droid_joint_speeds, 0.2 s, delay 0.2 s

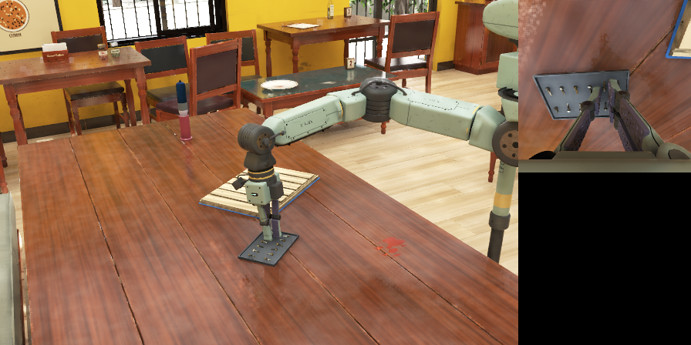R joints 65 98 -98 76 -75 87 64, 756 -255 22, -6 8 -99, -81 -59 0, 11. Torso joints 594. Base. Camera 1226 836 690, -35 -85 -39, -92 40 -5

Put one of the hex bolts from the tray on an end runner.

[0.00, 0.00, 0.00, 0.01, -0.01, -0.01, 0.01, 1.00, 0.000, 0.000, 0.000, 0.00]
